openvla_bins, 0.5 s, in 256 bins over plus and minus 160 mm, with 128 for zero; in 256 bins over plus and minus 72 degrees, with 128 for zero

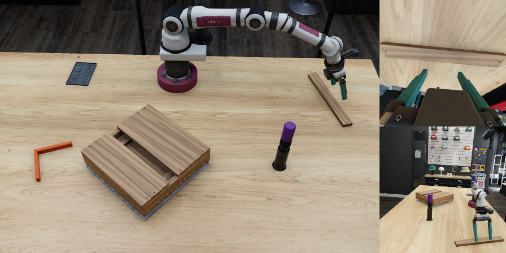R 590 -147 1515, 39 54 74, -23 -72 65, 78. Camera 1080, -1 -67 -74

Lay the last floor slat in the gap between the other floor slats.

129 128 129 128 128 128 249
